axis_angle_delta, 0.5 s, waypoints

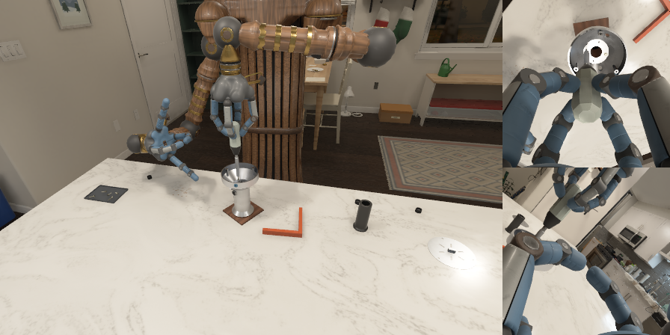R 620 -210 1030, 33 91 23, 94 -34 0, 8, tips 0 -14 163, 146 0 158, 0 14 163, -144 0 160. L 621 -29 1081, 2 -2 -100, 0 100 -2, 27, tips 0 23 177, 22 -1 177, -2 -24 177, -24 2 177. Base. Camera 1384 189 1434, -83 -18 -53, -19 98 -5

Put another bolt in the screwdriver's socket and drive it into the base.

right position: 0.0 0.0 0.0; gripper: 0.8; thumb: 0.0 0.0 0.0; index: 0.0 0.0 0.0; middle: 0.0 0.0 0.0; ring: -0.3 0.0 -0.2
left position: 0.0 0.0 -0.3; gripper: 1.2; thumb: 0.0 -2.1 -1.2; index: -2.8 0.1 -1.7; middle: 0.2 3.1 -2.0; ring: 3.1 -0.1 -1.9
base: 0.0 0.0 0.0
